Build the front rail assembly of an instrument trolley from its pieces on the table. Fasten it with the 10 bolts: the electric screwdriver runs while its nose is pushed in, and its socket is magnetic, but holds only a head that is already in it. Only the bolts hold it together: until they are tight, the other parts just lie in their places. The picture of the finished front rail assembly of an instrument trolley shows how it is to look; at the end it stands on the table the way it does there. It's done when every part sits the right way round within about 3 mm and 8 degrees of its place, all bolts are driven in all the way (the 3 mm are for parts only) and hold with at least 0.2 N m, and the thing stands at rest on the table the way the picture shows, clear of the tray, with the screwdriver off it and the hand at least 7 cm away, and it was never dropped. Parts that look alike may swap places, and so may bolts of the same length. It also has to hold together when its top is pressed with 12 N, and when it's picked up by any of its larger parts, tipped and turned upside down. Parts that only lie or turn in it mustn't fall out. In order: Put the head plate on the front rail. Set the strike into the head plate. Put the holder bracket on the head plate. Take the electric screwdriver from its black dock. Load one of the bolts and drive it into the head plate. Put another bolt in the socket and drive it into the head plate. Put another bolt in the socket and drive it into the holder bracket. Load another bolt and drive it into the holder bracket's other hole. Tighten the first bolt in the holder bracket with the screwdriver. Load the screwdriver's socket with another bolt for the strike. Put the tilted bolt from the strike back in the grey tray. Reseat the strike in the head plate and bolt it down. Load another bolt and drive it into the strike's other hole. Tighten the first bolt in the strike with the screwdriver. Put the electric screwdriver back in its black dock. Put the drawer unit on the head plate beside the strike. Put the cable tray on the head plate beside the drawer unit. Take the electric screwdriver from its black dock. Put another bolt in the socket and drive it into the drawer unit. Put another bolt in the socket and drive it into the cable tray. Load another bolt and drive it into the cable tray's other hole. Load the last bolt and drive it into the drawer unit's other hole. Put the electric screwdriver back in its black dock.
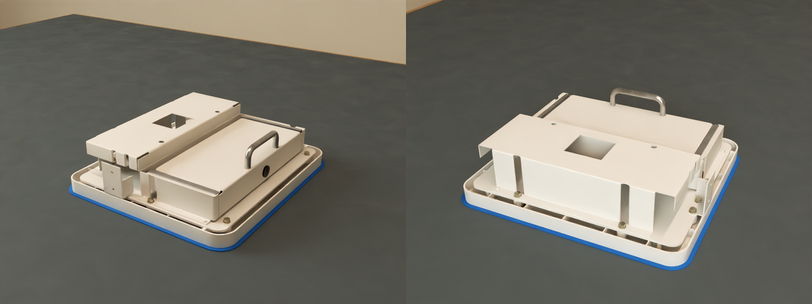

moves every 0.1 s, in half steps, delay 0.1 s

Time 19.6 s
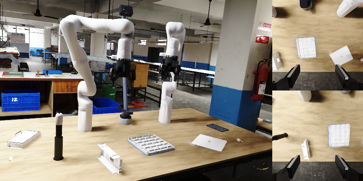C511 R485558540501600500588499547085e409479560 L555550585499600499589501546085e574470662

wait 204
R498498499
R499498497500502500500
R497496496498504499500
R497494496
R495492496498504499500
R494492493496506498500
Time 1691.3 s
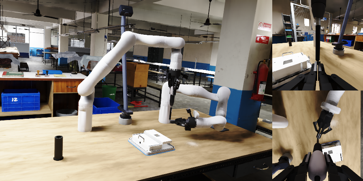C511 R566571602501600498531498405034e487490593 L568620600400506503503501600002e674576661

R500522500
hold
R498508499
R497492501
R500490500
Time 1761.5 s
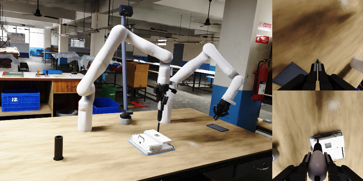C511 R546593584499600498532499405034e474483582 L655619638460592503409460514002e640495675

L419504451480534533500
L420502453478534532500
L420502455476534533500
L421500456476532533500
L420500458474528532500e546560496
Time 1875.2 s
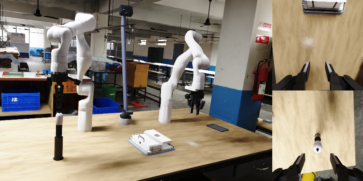C511 R414577501501600499531499405064e425472575 L604598595501600499447501585040e603476661

done
